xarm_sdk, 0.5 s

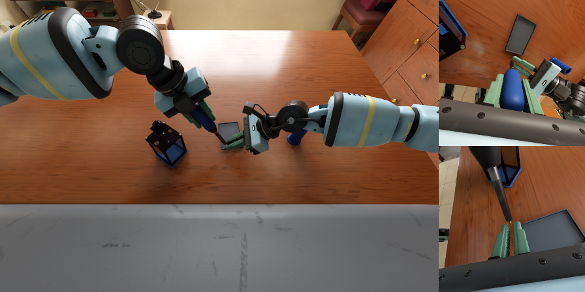R 461 -34 817, 0 73 -69, 100 0 0, 9. L 462 38 945, -1 -42 -91, 26 -87 41, 31. Base. Head 0 60. Camera 179 0 1299, 50 0 -87, 0 -100 0
right.set_servo_cartesian([461.3, -34.2, 816.6, -179.7, -46.5, 89.5])
right.set_gripper_position(70)
left.set_servo_cartesian([461.7, 38.4, 945.5, 155.8, 6.9, 13.6])
left.set_gripper_position(242)
base.move(0.0, 0.0, 0.0)
head.move(0.0, 60.0)

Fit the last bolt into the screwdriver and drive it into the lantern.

right.set_servo_cartesian([468.2, -15.8, 826.5, -178.3, -47.8, 93.7])
right.set_gripper_position(74)
left.set_servo_cartesian([455.4, 76.9, 997.6, 162.0, -0.4, -11.9])
left.set_gripper_position(0)
base.move(0.0, -0.2, 0.0)
head.move(-0.2, 59.9)
